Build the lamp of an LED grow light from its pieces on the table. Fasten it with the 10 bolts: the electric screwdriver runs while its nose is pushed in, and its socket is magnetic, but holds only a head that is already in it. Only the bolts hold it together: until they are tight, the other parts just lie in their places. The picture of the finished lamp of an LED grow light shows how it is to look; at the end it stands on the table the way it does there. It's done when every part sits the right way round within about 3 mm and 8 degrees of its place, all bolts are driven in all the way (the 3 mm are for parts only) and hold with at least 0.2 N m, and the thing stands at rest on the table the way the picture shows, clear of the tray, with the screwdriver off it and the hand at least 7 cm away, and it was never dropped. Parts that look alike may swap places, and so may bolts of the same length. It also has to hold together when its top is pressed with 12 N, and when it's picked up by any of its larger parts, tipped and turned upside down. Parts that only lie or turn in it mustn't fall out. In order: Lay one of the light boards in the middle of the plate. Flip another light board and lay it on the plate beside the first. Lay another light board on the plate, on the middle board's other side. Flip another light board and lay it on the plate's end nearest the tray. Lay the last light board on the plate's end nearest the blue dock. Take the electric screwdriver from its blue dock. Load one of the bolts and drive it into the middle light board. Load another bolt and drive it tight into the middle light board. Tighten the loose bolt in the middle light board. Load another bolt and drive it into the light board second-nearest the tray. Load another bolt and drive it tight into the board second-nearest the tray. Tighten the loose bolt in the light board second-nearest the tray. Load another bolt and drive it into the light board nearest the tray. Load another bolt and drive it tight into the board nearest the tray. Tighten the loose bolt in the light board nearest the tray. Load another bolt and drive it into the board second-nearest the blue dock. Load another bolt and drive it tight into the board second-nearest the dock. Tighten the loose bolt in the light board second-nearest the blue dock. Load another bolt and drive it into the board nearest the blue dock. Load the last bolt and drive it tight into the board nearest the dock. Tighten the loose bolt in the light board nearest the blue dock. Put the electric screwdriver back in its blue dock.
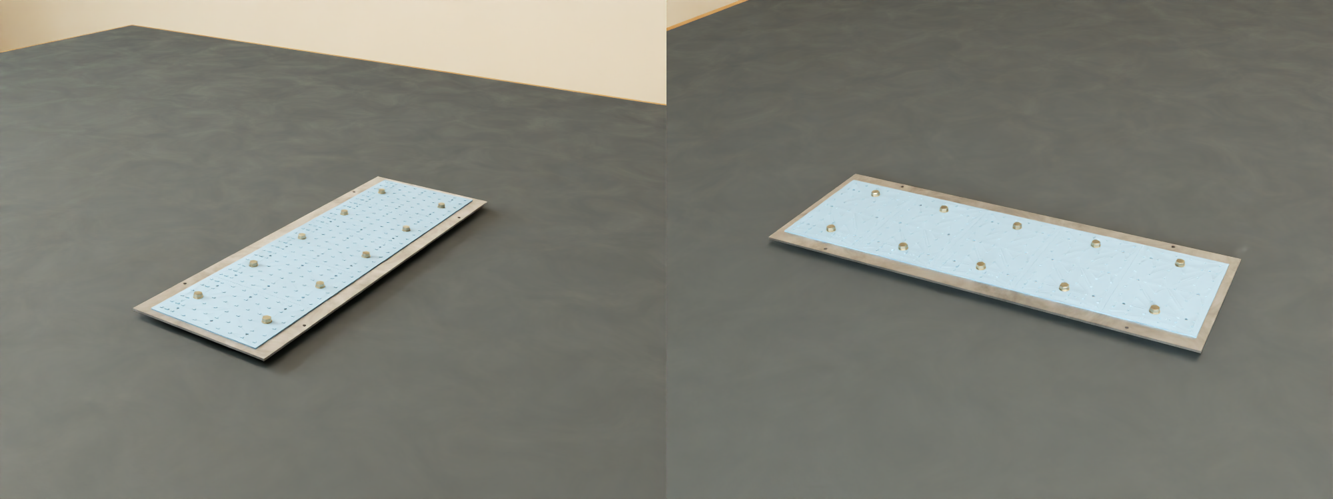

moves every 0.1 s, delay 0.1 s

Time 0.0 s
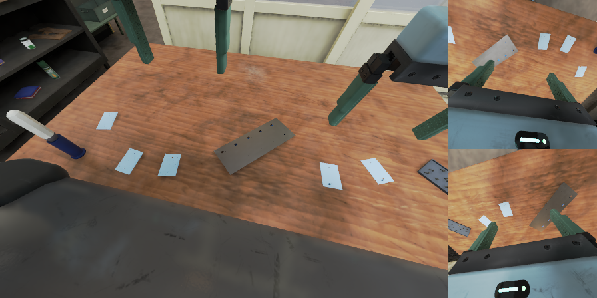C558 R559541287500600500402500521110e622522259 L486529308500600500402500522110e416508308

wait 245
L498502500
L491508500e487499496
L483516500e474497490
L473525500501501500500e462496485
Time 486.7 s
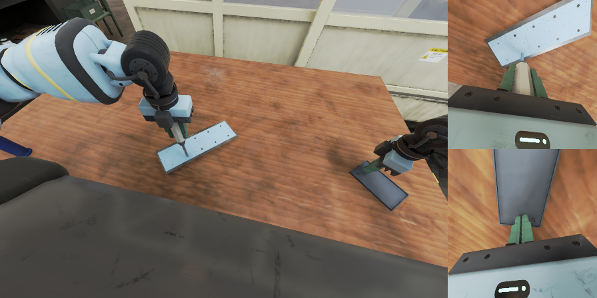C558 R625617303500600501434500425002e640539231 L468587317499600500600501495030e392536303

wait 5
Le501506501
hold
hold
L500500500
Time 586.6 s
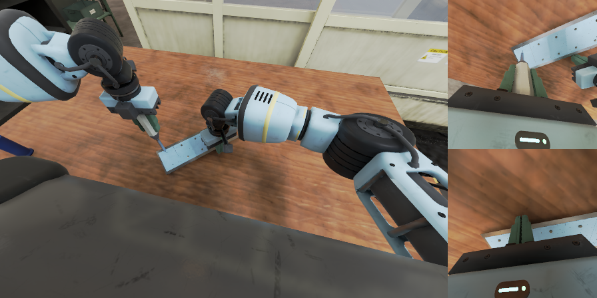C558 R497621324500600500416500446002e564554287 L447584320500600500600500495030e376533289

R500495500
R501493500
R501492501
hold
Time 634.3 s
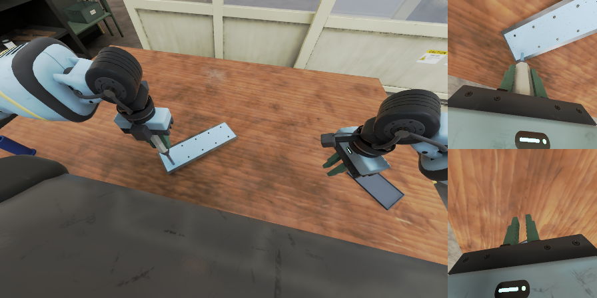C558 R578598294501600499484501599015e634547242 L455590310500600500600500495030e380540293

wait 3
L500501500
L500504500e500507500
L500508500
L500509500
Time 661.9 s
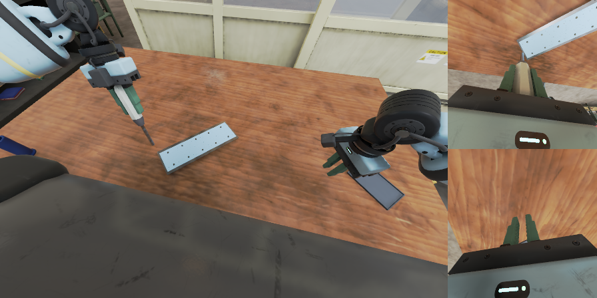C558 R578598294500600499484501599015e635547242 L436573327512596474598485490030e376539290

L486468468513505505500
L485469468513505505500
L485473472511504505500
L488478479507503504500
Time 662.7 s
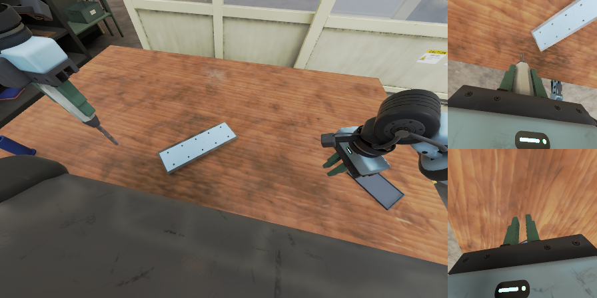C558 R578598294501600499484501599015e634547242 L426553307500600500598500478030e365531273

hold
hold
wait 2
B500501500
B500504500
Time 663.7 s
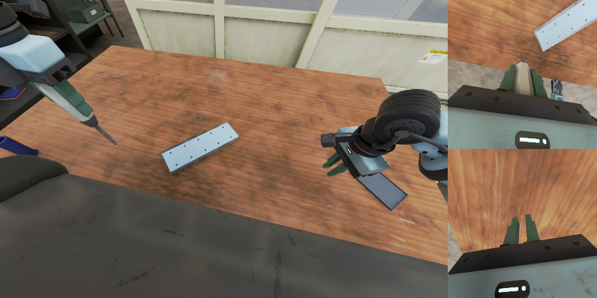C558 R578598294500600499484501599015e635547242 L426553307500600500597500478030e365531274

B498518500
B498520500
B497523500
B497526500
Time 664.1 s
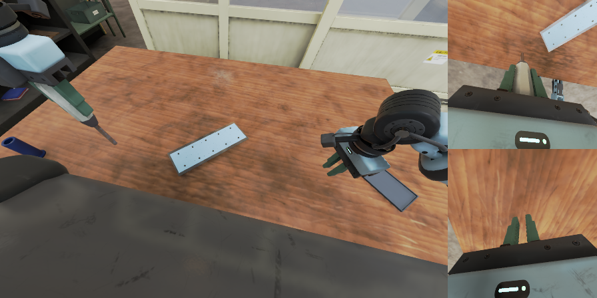C558 R578598294500600499484501599015e636547242 L426553307500600500597500478030e366531273

B497528500
B497530500
B497531500
B497533500
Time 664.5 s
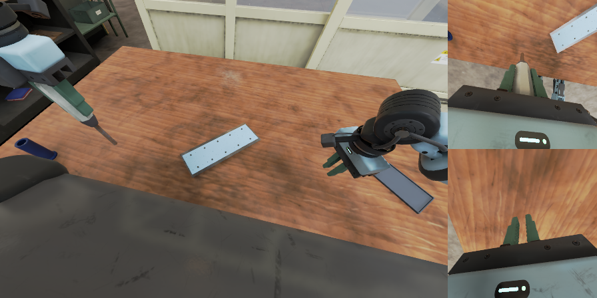C558 R578598294501600499484501599015e636547242 L426553307500600500597500478030e366531273

B496535500
B496536500
B496537500
L500499500 B496539500
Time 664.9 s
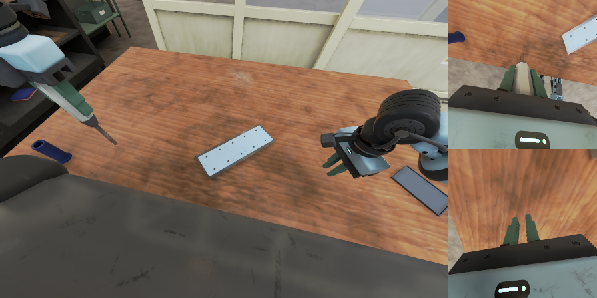C558 R578598294501600499484501599015e637547242 L426553307500600500597500478030e367531273

B496539500
B496539500
B496540500
B496540500
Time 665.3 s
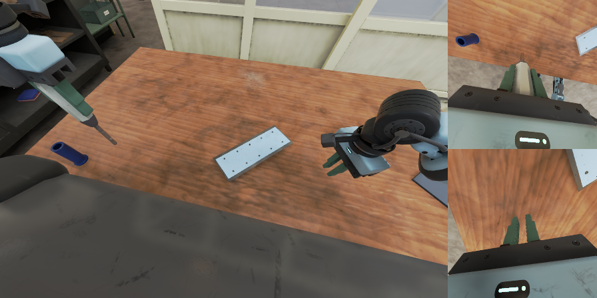C558 R578598294501600499484501599015e637547242 L426553307500600500597500478030e367531273

B495539500
B495538500
B496538500
B496538500
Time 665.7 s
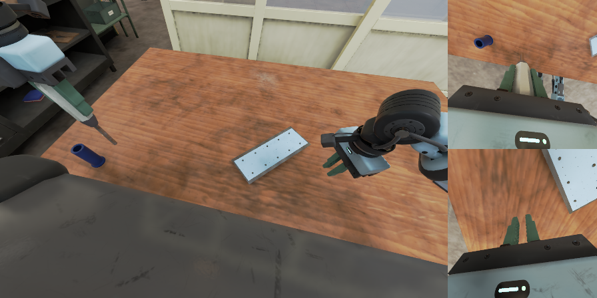C558 R578598294501600499484501599015e634547243 L426553307500600500597500478030e365531274

B496537500
B497535500
B497533500
B496531500
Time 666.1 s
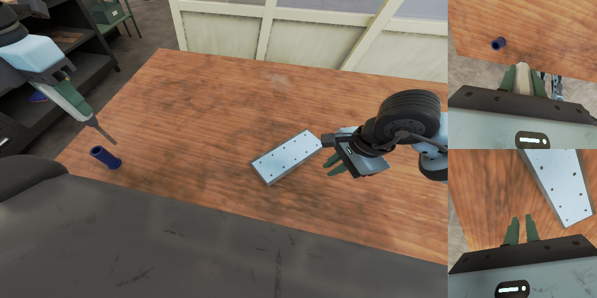C558 R578598294501600499484501599015e635547242 L426553307500600500597500478030e365531274

B496530500
B497528500
B498526500
B498524500
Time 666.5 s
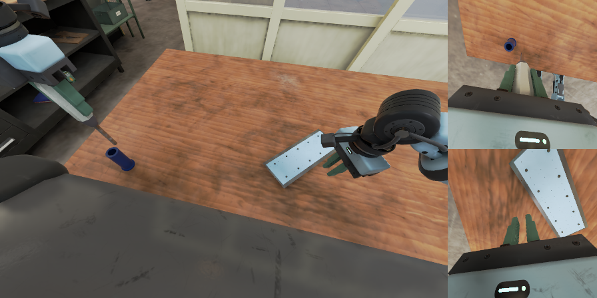C558 R578598294501600499484501599015e636547242 L426553307500600500597500478030e366531273

B498521500
B498518500
B498515500
B498513500
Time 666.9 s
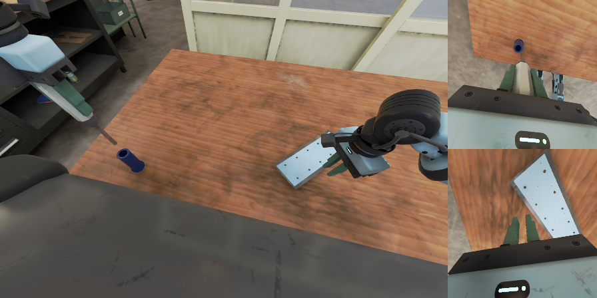C558 R578598294501600499484501599015e636547242 L426553307500600500597500478030e366531274

B499510500
B499507500
B500504500
hold
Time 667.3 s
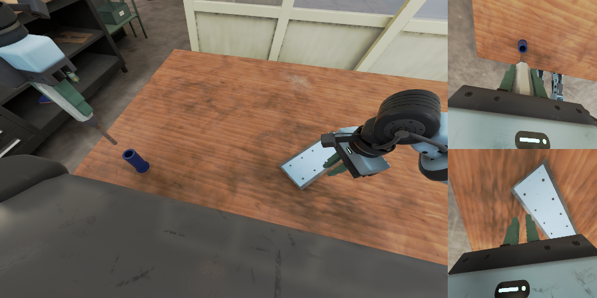C558 R578598294501600499484501599015e635547242 L426553307500600500597500478030e365531274

hold
hold
hold
hold
hold
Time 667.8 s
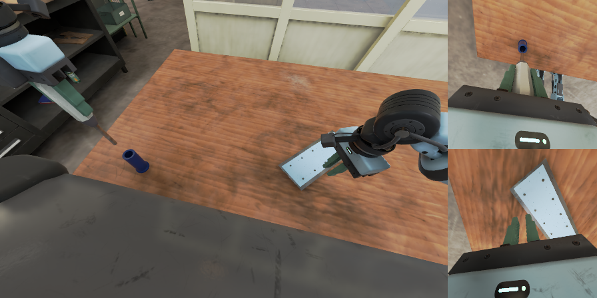C558 R578598294501600499484501599015e634547242 L426553307500600500597500478030e365531274

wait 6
L501504500
L501511500
L501514500
L500512500
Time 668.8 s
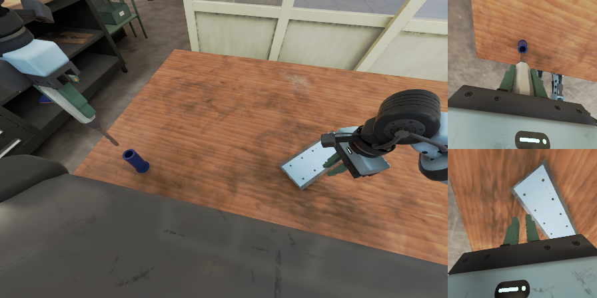C558 R578598294501600499484501599015e634547242 L426555307500600500597500478030e364532273

L500508500
L500503500
hold
hold
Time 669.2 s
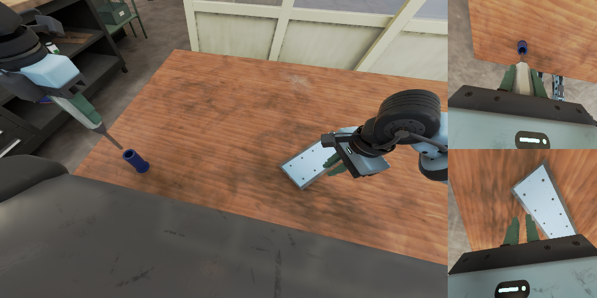C558 R578598294501600499484501599015e634547242 L426559307500600500597500478030e364533272

hold
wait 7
L500507500
L500519501
L500529501
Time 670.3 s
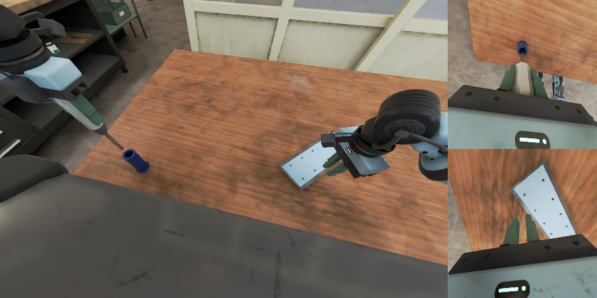C558 R578598294501600499484501599015e634547242 L426562308500600500597500478030e363533271

L499534500
L499537500
L500537500
L500534500
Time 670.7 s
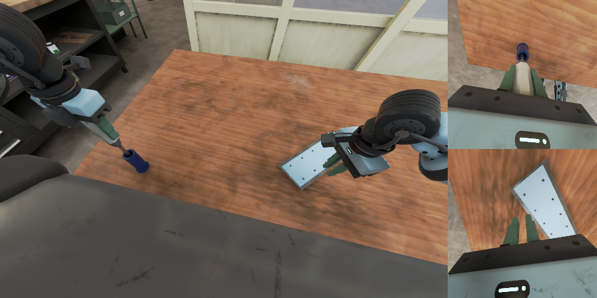C558 R578598294500600499484501599015e634547242 L426577308500600500597500478030e362536268

L500529500
L500522500
L499515499
L499509499
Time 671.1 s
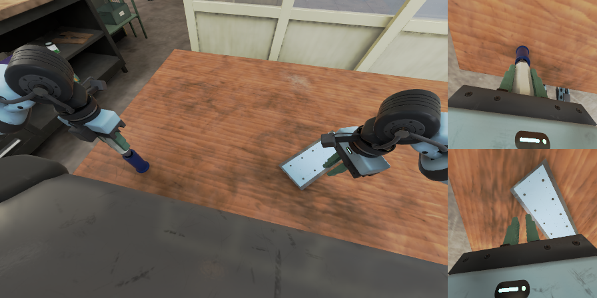C558 R578598294501600499484501599015e634547242 L426589308500600500597500478030e361538266

L500506499
L500503499
hold
hold
hold
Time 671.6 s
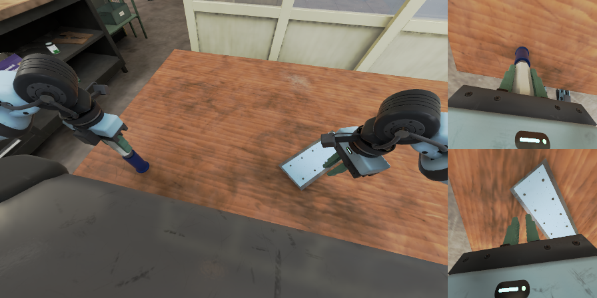C558 R578598294500600499484501599015e634547242 L426592308500600501597500478030e361539266

hold
hold
L499502499500500500532
hold
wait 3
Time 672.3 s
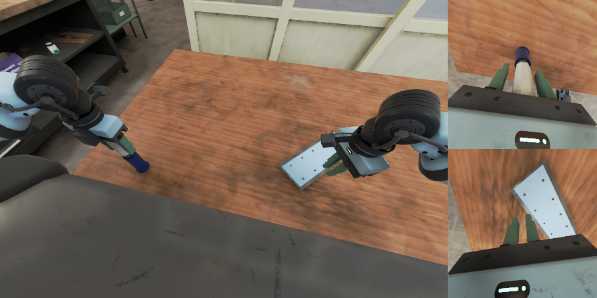C558 R578598294501600499484501599015e634547242 L426592308501600501597500478061e361539266

hold
L500497500
L500490500
L500481500
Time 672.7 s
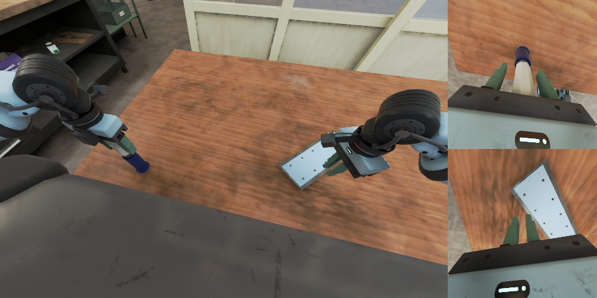C558 R578598294501600499484501599015e634547242 L426591308500600501597500478062e361539266

L500470501
L500462501
L500457501
L500456501e505491510
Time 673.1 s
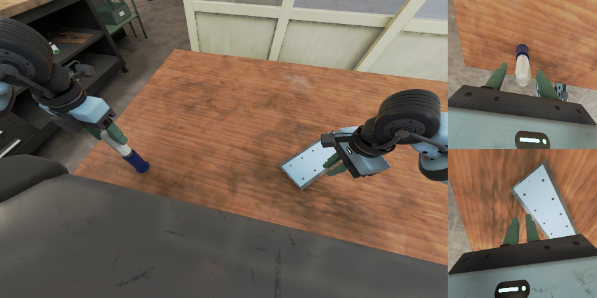C558 R578598294501600499484501599015e634547242 L426575308500600501597500478062e361536267

L500463500
L500473499
L501483498
L501488499
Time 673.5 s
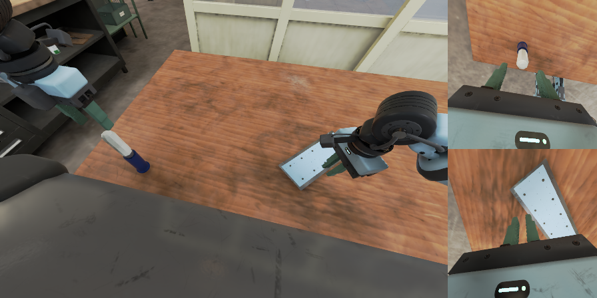C558 R578599295501600499484501599015e634547243 L426563308500600501597500478062e363535270

L500494499
hold
hold
hold
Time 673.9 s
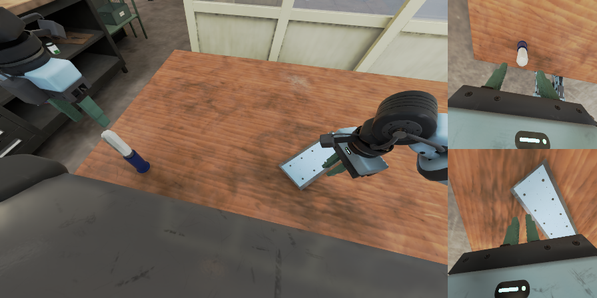C558 R578599295501600499484501599015e634547243 L426561308500600501597500478062e363534271

hold
hold
hold
hold
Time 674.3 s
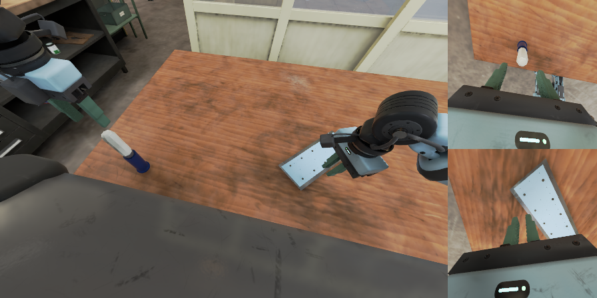C558 R578599295501600499484501599015e634547243 L426561308500600501597500478062e363534271

hold
hold
hold
hold
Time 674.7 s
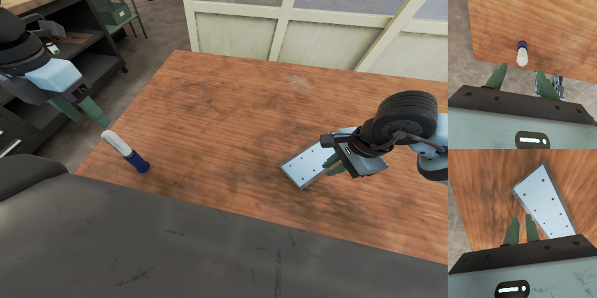C558 R578599295501600499484501599015e634547243 L426561308500600501597500478062e363534271

done
